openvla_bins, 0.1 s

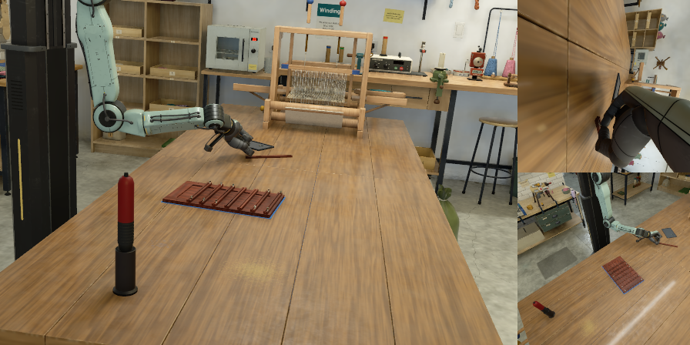R -23 -68 2213, 74 58 33, -24 -24 94, 0, tips 22 46 129, 25 66 131, 8 52 82, -14 50 73. Base. Camera 566, 7 -96 -28

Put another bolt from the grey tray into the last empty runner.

127 128 128 128 130 117 1 128 128 128 128 128 128 128 128 128 128 128 128 128 128 128
